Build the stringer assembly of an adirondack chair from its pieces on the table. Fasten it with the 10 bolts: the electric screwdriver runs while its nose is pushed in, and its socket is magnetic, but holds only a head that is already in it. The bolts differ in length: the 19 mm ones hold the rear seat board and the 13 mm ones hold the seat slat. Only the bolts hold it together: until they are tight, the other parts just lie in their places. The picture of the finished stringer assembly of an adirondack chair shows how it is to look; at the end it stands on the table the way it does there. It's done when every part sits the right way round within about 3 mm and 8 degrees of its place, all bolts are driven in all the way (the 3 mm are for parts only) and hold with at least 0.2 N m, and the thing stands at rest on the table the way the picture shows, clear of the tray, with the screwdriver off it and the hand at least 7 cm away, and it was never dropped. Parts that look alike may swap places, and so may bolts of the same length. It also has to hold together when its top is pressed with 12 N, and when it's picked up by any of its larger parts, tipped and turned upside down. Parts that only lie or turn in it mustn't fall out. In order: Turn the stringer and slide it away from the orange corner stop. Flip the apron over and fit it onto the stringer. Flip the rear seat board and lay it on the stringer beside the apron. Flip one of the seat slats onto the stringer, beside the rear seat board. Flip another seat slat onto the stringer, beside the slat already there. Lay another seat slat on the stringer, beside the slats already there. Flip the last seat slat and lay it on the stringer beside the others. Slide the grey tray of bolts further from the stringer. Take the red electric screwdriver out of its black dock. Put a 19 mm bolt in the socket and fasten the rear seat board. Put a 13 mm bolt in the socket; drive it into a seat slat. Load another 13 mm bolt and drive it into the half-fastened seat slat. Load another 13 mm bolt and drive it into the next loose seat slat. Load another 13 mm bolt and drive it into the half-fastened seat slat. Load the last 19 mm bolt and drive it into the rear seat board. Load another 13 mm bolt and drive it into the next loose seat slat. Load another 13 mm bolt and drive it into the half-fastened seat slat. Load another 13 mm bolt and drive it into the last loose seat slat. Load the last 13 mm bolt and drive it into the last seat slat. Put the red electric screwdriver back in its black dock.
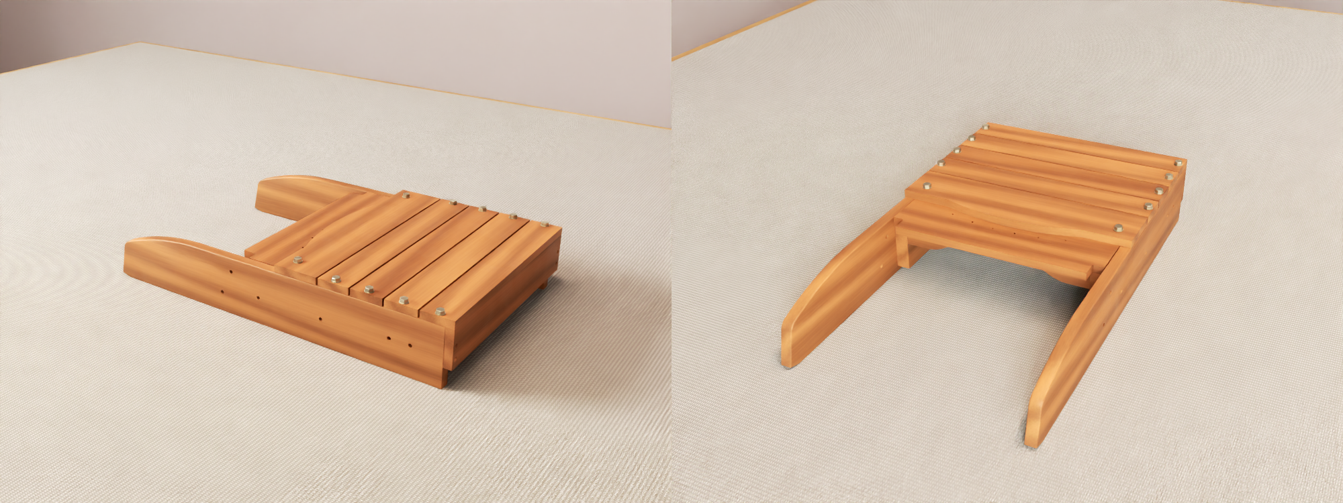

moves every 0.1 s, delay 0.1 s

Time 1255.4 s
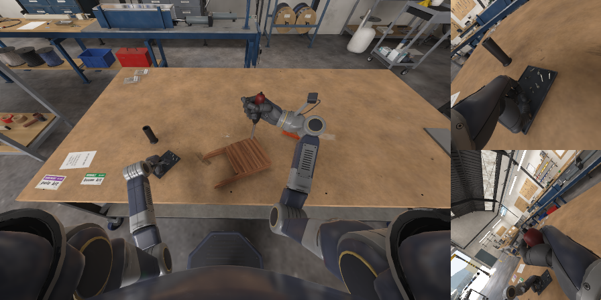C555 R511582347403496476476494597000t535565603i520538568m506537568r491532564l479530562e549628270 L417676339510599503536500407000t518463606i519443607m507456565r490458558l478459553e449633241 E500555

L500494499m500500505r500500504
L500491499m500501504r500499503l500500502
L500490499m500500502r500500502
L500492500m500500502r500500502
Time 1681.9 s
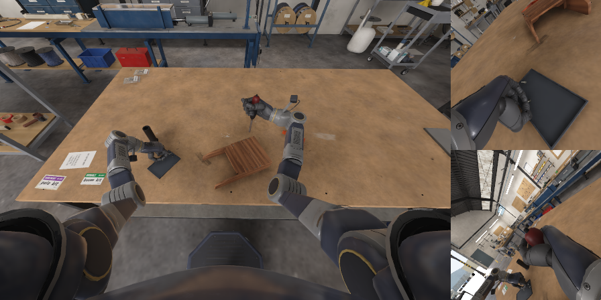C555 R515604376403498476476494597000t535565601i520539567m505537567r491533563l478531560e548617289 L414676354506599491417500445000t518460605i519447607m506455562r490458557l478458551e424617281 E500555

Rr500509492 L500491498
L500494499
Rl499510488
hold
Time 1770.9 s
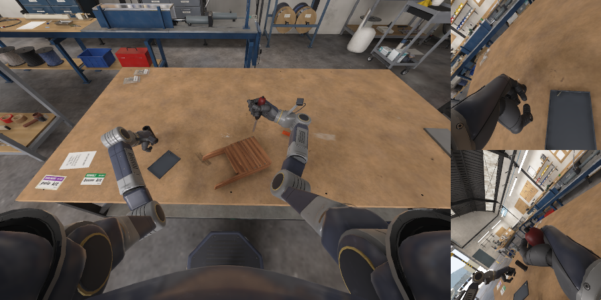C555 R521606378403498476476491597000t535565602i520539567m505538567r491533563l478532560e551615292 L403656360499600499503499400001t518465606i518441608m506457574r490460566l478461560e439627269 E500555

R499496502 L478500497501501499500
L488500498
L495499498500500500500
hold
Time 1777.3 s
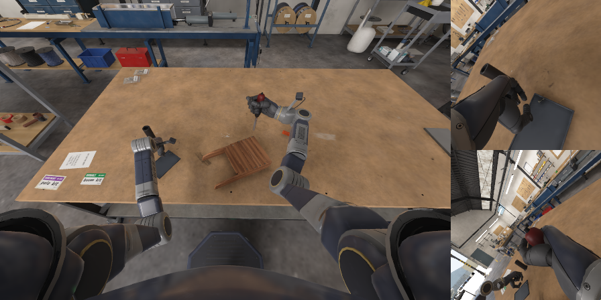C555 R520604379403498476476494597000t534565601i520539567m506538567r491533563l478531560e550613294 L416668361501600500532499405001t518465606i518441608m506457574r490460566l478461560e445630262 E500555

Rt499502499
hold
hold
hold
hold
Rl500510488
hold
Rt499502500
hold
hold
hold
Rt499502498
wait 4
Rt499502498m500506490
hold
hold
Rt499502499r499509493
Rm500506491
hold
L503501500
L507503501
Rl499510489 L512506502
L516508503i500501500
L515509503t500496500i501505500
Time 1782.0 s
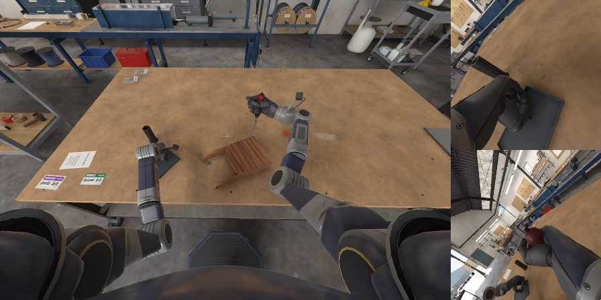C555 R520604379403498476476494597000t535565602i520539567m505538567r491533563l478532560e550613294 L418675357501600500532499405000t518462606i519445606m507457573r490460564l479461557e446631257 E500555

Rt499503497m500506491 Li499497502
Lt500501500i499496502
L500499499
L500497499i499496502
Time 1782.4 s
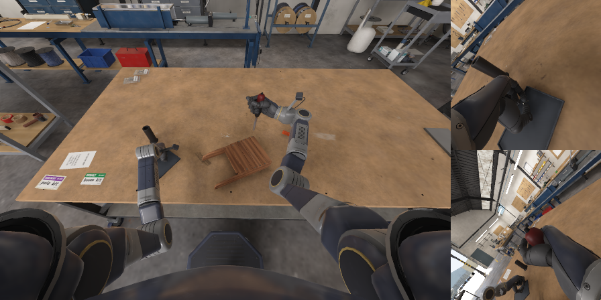C555 R520604379403498476476494597000t535566601i520539567m505538567r491533563l478532560e549613294 L418675357500600500532499405000t517464606i519443607m507457574r490460566l479461559e446631257 E500555

L500493499i500499500
Rt499502499 L500490499i500501499
Rl499510488 L500490499i500502499
L500493499
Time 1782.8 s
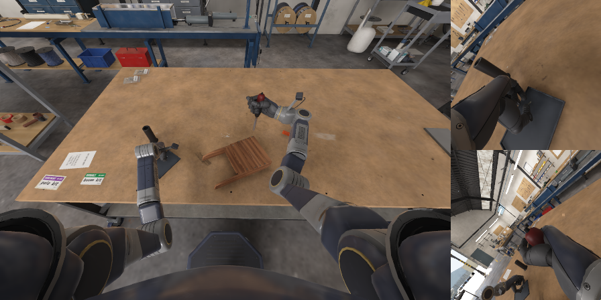C555 R520604379403498476476494597000t535566601i520539567m505538567r491533563l478532560e550613294 L418673357501600499532499405001t517465606i518440608m507457574r490460566l479461559e446631257 E500555

L500497499i500501500
hold
Rm501507491
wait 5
Rt499501499m499506491 Lt500501500i500499500
Rr499509493l500510488 L499499498500497500500
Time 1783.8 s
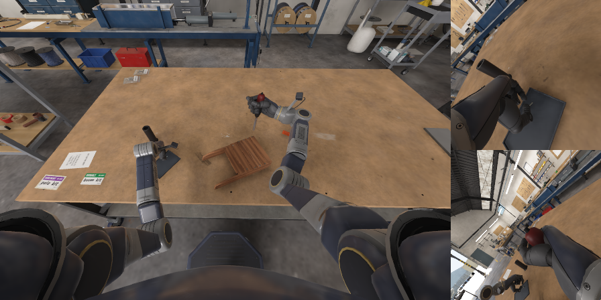C555 R520604379403498476476494597000t534566601i520539567m506538567r491533563l478531560e550613294 L418671357501600500532499405001t517465606i518441608m507457574r490460566l479461559e446631258 E500555

L499498496500492500500t500502501i500498500
L498497494500485500500
L497497492501478500500t500501500
L495496489500472501500t500501500
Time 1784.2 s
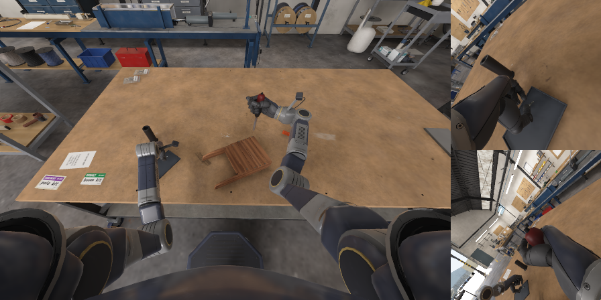C555 R520604379403498476476494597000t534565601i520539567m505538567r491533563l478532560e550613294 L417671356501600500544499410003t517466607i518439608m507457574r490460566l479461559e447632257 E500555

L494496488500469501500
Rt500502500 L494495490500470500500
L495496491500474500500
L497497493500481500500
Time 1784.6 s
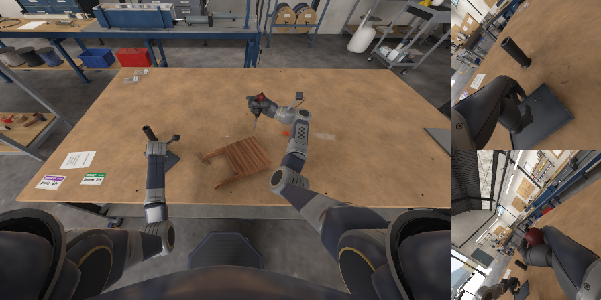C555 R520604379403498476476494597000t534565602i520539567m505538567r491533563l478532560e549613294 L415669351500600500578500437004t517467607i518439608m507457574r490460566l479461559e449632257 E500555

L498498495500488500500
Rr499508492 L499498497500494500500
Rt499503498
hold
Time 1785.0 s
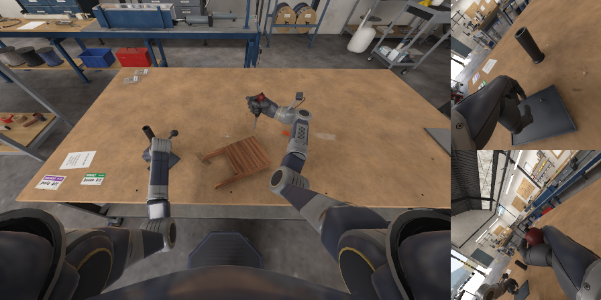C555 R520604379403498476476494597000t535565603i520539567m505538567r491533563l478532560e549613294 L413668349500600501589500454004t517467607i518439608m507457574r490460566l479461559e450631259 E500555

hold
hold
Rt499503498
Rm500507491
Rt499503497
Ri502507490l499510488
hold
hold
hold
Rt499502499
Ri501508491
hold
hold
Ri500507490
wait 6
Ri501507490 L501501501
Rt499502499 L503502504
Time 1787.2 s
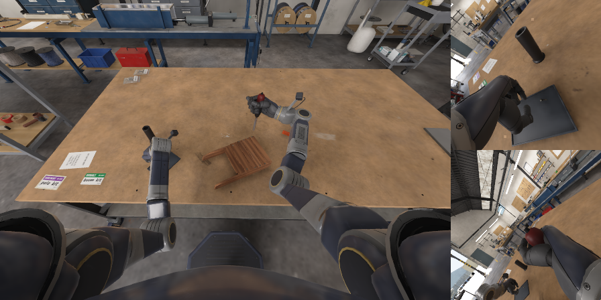C555 R520604379403498476476494597000t535566601i520539567m505538567r491533563l478532560e549613294 L413668349500600501589500454004t517467607i518439608m507457574r490460566l479461559e450631259 E500555

L506505508
Rl500510487 L508508512
L508509513
L506510508
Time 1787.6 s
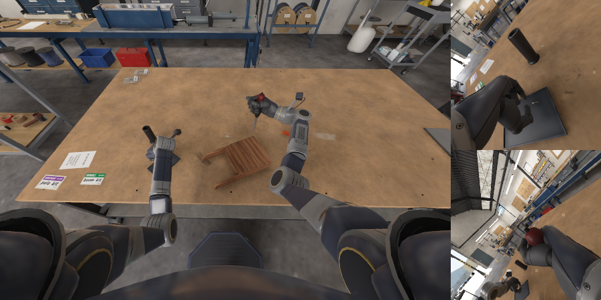C555 R520604379403498476476494597000t534565602i520539567m505538567r491533563l478531560e549613294 L416671354500600500589500454004t517467607i518439608m507457574r490460566l479461559e450630262 E500555

L503508503500500500500
Rl500510488 L501505500
Rt500501499 L502502499
L505501497
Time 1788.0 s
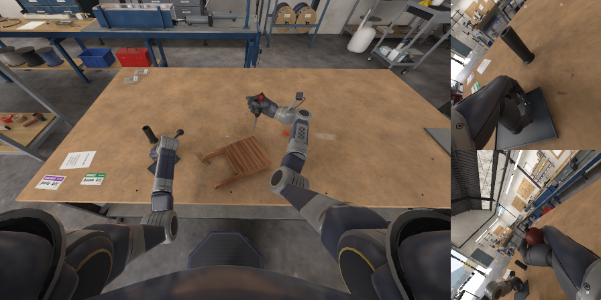C555 R520604379403498476476494597000t534565602i520539567m505538567r491533563l478531560e549613294 L417675355500600500589500454004t517467607i518439608m507457574r490460566l479461559e450630264 E500555

L507500496
L507500496
Rr499509493 L508499496
Rt499502500 L508499496
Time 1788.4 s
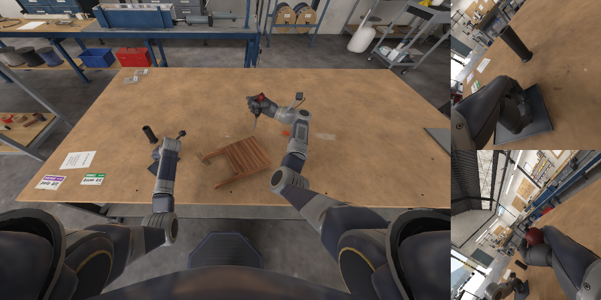C555 R520604379403498476476494597000t535565602i520539567m505538567r491533563l478531560e549613294 L420675354500600500589500454004t517467607i518439608m507457574r490460566l479461559e450630263 E500555

L507499497
L505499497
L503497498
Rt499502498 L501493499
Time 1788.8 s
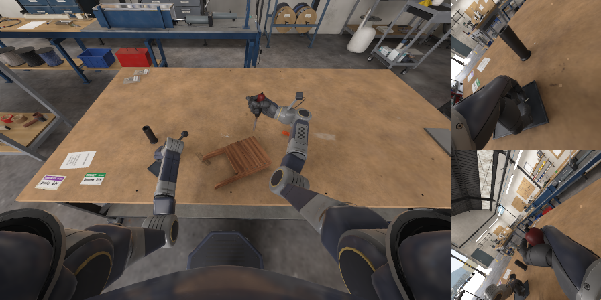C555 R520604379403498476476494597000t535565603i520539567m505538567r491533563l478531560e549613294 L423675353500600500589500454004t517467607i518439608m507457574r490460566l479461559e451630262 E500555

L500490499
Rl499510488 L500491499
L500493499
hold
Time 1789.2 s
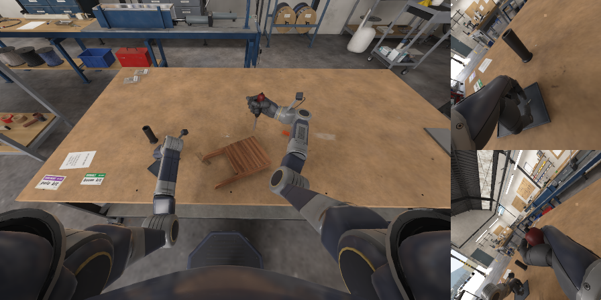C555 R520604379403498476476494597000t535565602i520539567m505538567r491533563l478531560e549613294 L423671353500600500589500454004t517467607i518439608m507457574r490460566l479461559e451630262 E500555

Rr499509492
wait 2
Ri501507489
hold
Rt499502498 L500499499500502500500t500499499i500502499
L499499500500506500500t501495498i501505498m500500499r500500499l500500499
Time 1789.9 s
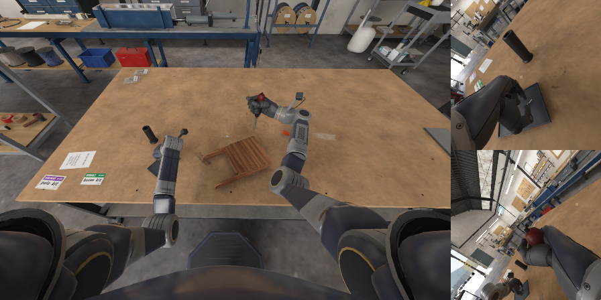C555 R520604379403498476476494597000t535565602i520539567m505538567r491533563l478531560e549613294 L423671353500600500589500454004t517467607i518439608m507457574r490460566l479461559e451630262 E500555

L498499501501513500500t501491496i501508496m500500497r500500497l500500497
L498499502501521499500t502489495i502509495m500500497l501500497
L497499503501527499500t501492497i501506497m500500497r500500497
L497499504501531499500t499505502i499495503m500500502r500500502l500500502
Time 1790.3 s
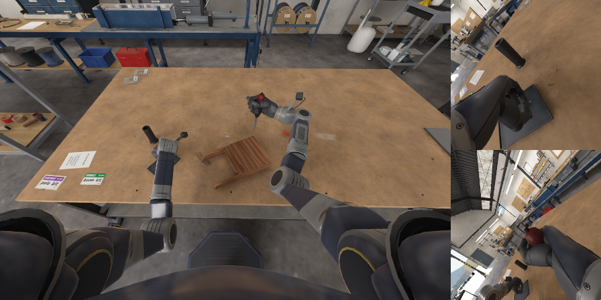C555 R520604379403498476476494597000t534565601i520539567m505538567r491533563l478531560e549613294 L423671355501600501575500434000t519459603i520447604m507457571r490460563l479461557e450631259 E500555

Rt500502500 L497499504502534498500t499506503r500500502
L496499504502535498500i499495503
Ri501507490l500511489 L496498505501534498500m499500502r500500502l500500502
L497498506501534498500r500500501
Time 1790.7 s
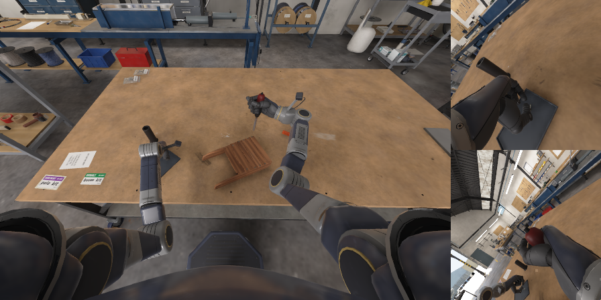C555 R520604379403498476476494597000t535565602i520539567m505538567r491533563l478531560e549613294 L421671357504600501533499406000t518464606i518442607m507457573r490460565l478461559e447632256 E500555

L497499505501535498500
Rt499503498 L497499505500535499500
L497498505500535499500
L498498505500535498500
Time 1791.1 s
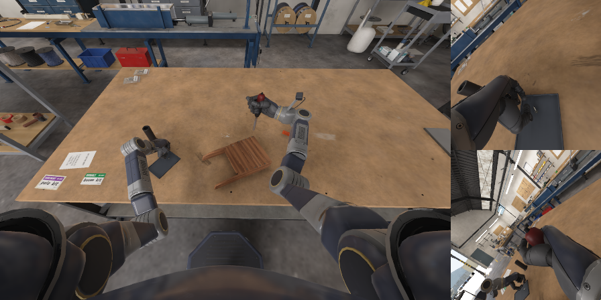C555 R520604379403498476476494597000t535565602i520539567m505538567r491533563l478532560e550613294 L420671360506600498482499402001t518465606i518441608m506457574r490460566l479461560e442629264 E500555

L497498505500535498500
Rl499510488 L497499505499535498500
L497499504499533499500
L498498504500530499500
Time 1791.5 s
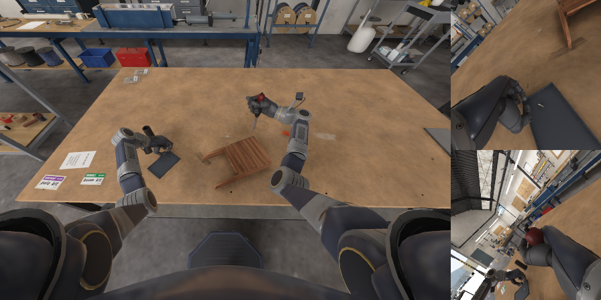C555 R520604379403498476476494597000t535565602i520539567m505538567r491533563l478532560e550613294 L419671362507599493435499424001t518465606i518441608m506457574r490460566l479461560e432621278 E500555

L499498503500524499500
L499498501499515500500
Rt499503497 L500499499500508500500
hold
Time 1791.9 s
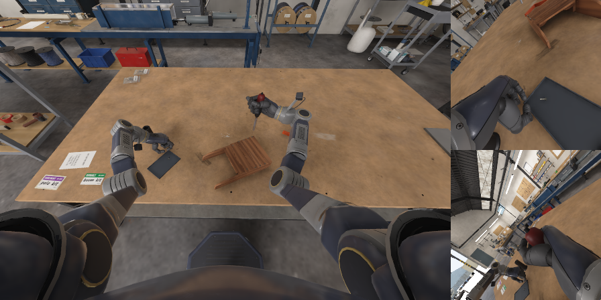C555 R520604379403498476476494597000t535565602i520539567m505538567r491533563l478532560e550613293 L419670364505599490415499448001t518465606i518441608m506457574r490460566l479461560e425610289 E500555

L501499499500501500500
hold
Rt499502499
hold
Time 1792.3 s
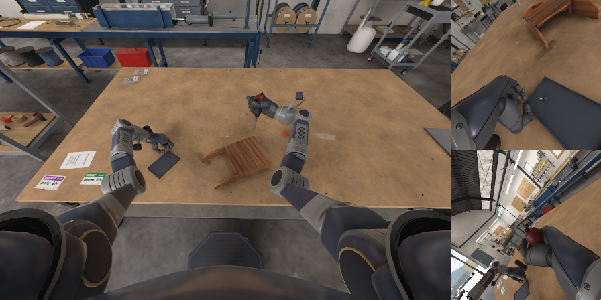C555 R520604379403498476476494597000t535566601i520539567m505538567r491533563l478532560e550613294 L419670364505599490414499450001t518465606i518441608m506457574r490460566l479461560e424609290 E500555

Rr499508492
hold
hold
hold
Rt499502499
hold
Rm500506491
hold
hold
hold
Rt499502499
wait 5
Ri500507490
hold
hold
L502500496500502500500
Rl499510487 L504501493500505500500
Ri501507490r499509492 L507503488500509500500
L510505485500513500500
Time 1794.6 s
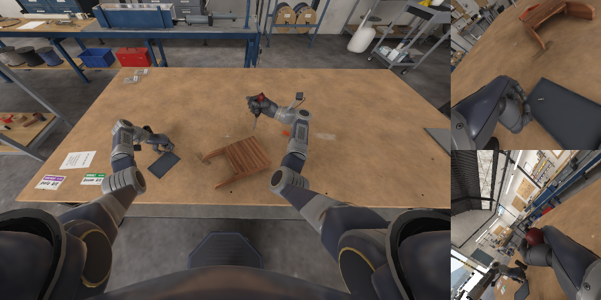C555 R520604379403498476476494597000t534565602i520539567m505538567r491533563l478531560e550613293 L420671362505599490411499454001t518465606i518441608m506457574r490460566l479461560e424609290 E500555

L509507485500512500500
L507508489500509500500
L504508493500505500500
L502506497500502500500
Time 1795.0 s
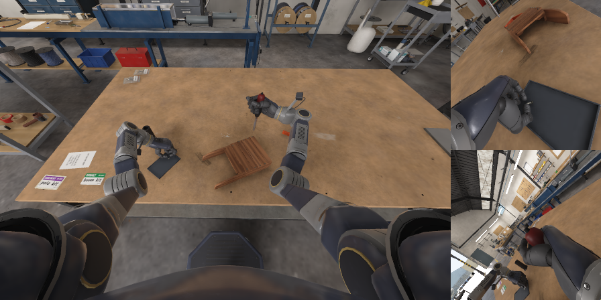C555 R520604379403498476476494597000t534565602i520539567m505538567r491533563l478531560e550613294 L423675357503599489405499469001t518465606i518441608m506457574r490460566l479461560e425611289 E500555

L500504498
Rl500510488 L500503498
hold
Lt500501501
Li499499501
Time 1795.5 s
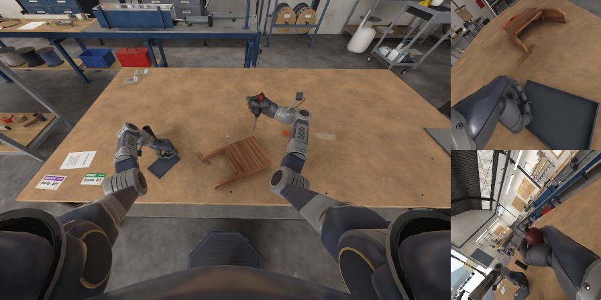C555 R520604379403498476476494597000t534565602i520539567m506538567r491533563l478531560e549613294 L423676357503599489405500470000t518464606i519442607m506457574r490460566l479461560e425610290 E500555

Ri501507490
L500503499i499499502
Lt500500501i500500501
Rr499509493 Lt500497499i500502499m500500498r500500498l500500498
Lt501495498i501504498m501500497r500500497l501500497
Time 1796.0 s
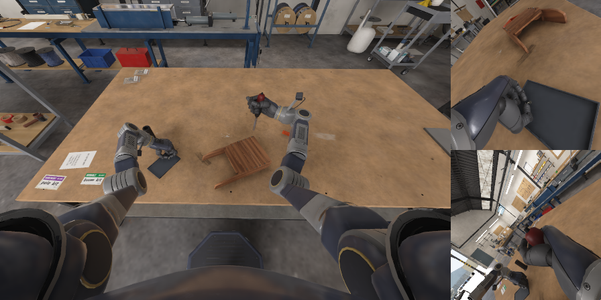C555 R520604379403498476476494597000t534565602i520539567m506538567r491533563l478531560e549613294 L423676357503599489405500470000t518464606i519442607m506457574r490460566l479461560e425610290 E500555

L500503498
Lt500497499m500500497r500500497l501499497
Lm500500497r500500497
Li500501501m500500497l500500498
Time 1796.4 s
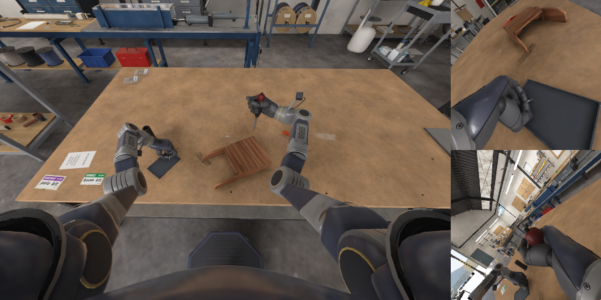C555 R520604379403498476476494597000t534565602i520539567m506538567r491533563l478531560e550613294 L423676357503599489405500470000t518460604i520446605m506457570r490460562l479460556e425610290 E500555

Lt500499500m500500497r500500497l500500498
Lt500498500i500502500m500500497l500500498
Li500502500m500500497r500499497l500499498
Lm500500497l500499498
